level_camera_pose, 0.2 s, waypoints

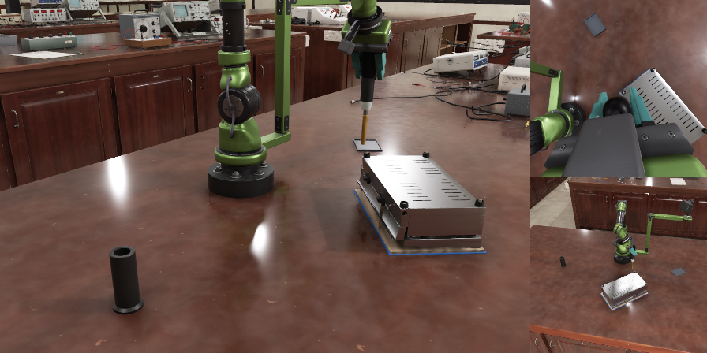R 237 176 1136, 23 85 48, 90 0 -43, 39. Camera 479, 0 35 94, 100 0 0
R559544534523585548590500457039

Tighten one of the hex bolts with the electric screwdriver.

R559546540521585549592500461029
